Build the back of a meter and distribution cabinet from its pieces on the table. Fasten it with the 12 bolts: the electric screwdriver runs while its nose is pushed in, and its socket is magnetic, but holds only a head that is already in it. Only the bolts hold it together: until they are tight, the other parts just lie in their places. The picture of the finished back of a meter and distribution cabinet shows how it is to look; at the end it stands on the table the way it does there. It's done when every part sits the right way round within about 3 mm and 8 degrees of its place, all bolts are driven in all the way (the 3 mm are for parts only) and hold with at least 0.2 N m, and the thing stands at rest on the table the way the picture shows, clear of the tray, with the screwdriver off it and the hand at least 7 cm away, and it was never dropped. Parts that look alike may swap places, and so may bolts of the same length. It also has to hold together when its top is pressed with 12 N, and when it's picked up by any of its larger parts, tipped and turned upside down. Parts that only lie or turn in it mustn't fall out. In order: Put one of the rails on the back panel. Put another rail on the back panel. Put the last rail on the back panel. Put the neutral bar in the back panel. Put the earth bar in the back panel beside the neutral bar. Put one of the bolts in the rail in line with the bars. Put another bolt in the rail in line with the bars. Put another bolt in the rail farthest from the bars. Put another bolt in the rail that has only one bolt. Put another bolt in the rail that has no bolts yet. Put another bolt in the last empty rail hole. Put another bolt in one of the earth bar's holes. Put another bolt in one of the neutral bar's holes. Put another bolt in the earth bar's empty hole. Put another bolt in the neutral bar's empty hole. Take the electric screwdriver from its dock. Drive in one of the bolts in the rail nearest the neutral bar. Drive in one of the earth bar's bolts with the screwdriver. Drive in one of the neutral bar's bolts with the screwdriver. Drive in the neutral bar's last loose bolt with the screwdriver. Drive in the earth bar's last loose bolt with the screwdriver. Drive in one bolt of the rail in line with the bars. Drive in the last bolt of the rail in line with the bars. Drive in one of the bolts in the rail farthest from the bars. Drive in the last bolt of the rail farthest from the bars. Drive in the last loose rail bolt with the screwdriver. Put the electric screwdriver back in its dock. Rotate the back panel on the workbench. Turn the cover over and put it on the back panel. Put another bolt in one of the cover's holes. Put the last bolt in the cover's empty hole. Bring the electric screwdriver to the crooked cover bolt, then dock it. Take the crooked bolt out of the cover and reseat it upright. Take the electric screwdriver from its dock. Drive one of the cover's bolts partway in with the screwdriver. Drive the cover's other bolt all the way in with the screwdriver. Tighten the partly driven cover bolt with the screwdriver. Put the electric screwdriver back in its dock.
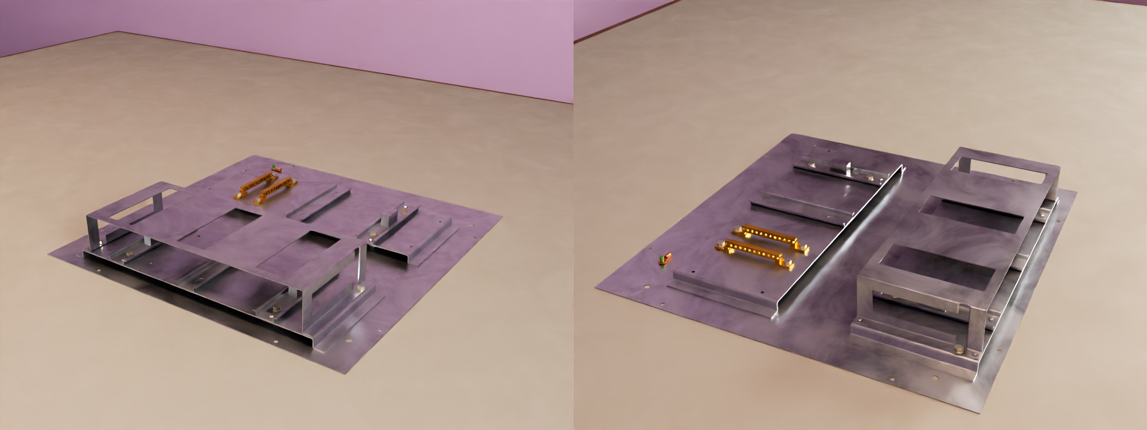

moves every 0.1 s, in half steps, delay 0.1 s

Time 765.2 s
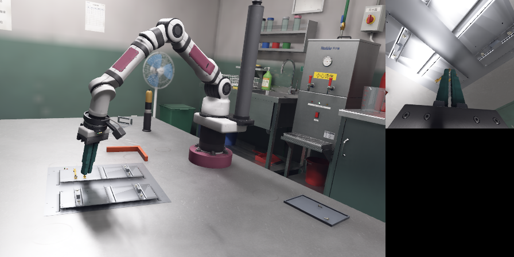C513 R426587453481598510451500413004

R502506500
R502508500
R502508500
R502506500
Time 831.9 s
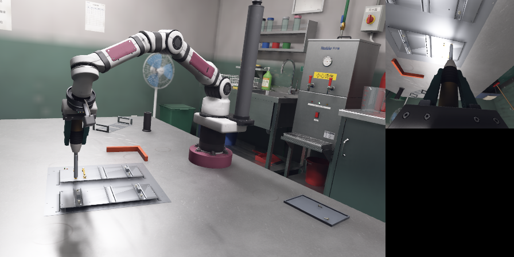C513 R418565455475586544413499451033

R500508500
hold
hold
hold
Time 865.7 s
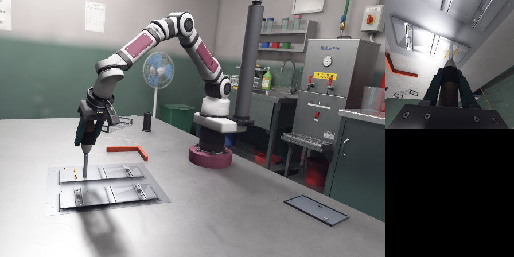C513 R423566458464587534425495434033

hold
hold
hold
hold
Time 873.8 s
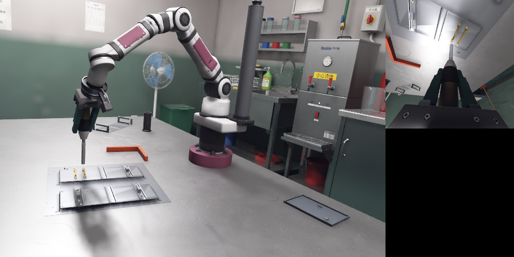C513 R416560472467587536425499434033

R500512498500494500500
R502508500
R502504500
R500504500
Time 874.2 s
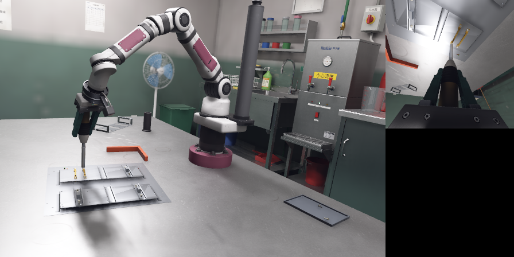C513 R416563471465587535427499432033

R500504500
R500508500
R500510500
hold
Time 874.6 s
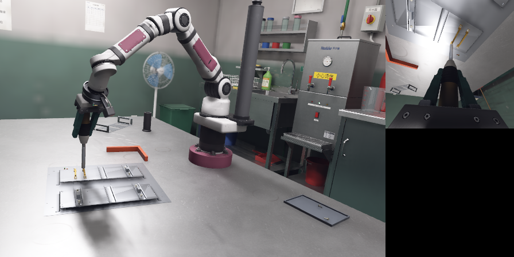C513 R416563471466587535427499432033

R500508502
R500508500
hold
R500508500
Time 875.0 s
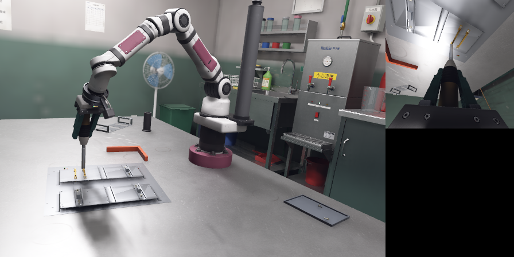C513 R416564471465587535427499432033

hold
hold
hold
hold
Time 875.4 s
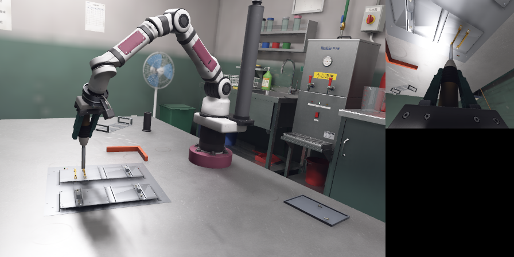C513 R416565471466587536427499432033

hold
R500508500
hold
hold
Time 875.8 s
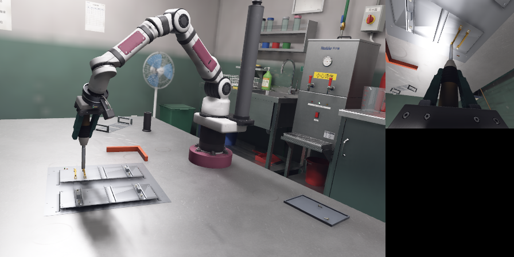C513 R416565471466587536427499432033

hold
hold
hold
hold
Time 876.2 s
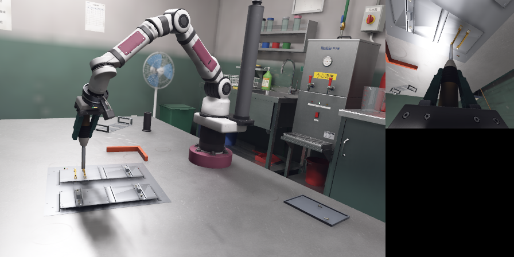C513 R416565471465587536427499432033

R500508500
hold
hold
hold
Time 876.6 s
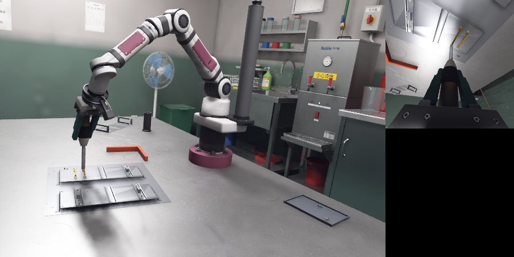C513 R416565471465587536427499432033

hold
hold
hold
R500508500
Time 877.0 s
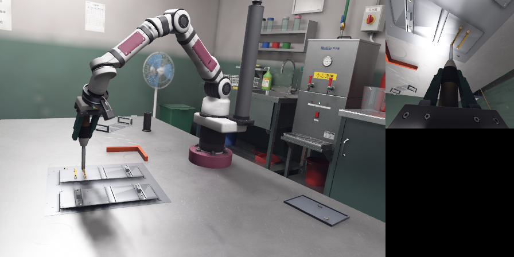C513 R416565471465587536427499432033

hold
hold
hold
hold
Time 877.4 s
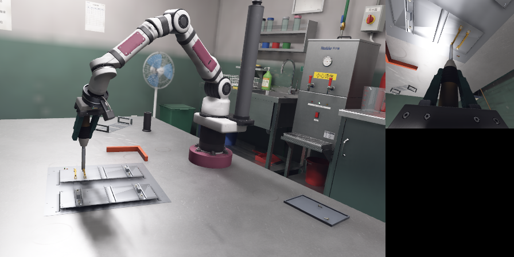C513 R416565471465587536427499432033

R500508500
hold
hold
hold
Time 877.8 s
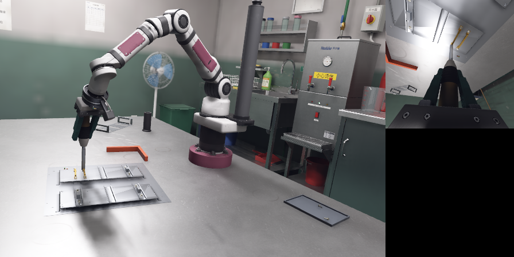C513 R416565471465587536427499432033

hold
hold
hold
hold
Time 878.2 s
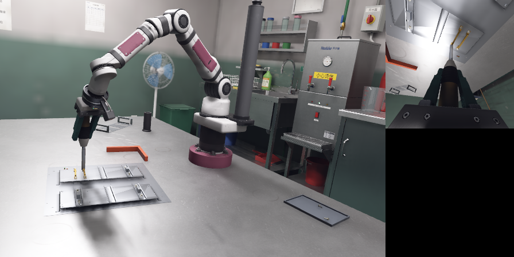C513 R416566471465587536427499431033

hold
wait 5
R500502500
R500496500
R500488500
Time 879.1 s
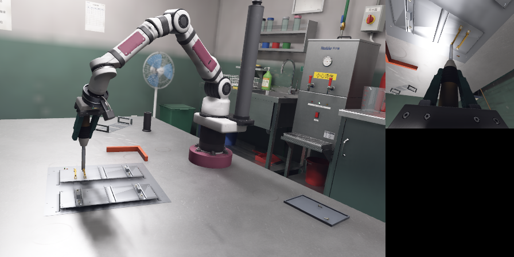C513 R416565471465587536427499432033

R498478500
R490466497
R484464493
R479476490
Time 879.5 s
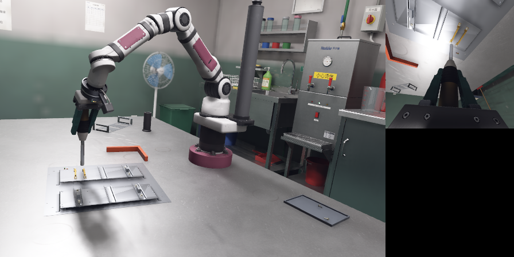C513 R415561471466587535427499432033

R477490490
R482502493
R488506495
R494506498
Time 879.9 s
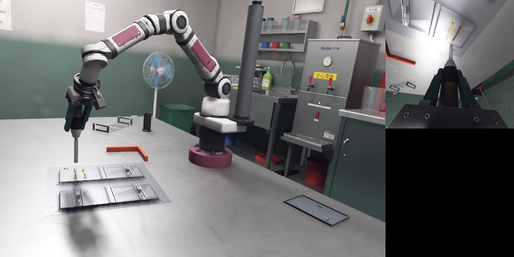C513 R411558469466587535427499432033

R498504500
hold
hold
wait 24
R502502500500502500500
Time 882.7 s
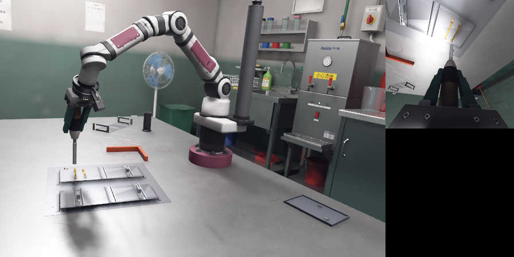C513 R410560469466587535427499432033

R502506500500504500500
R500510500500506498500
R500514500500506498500
R500512500
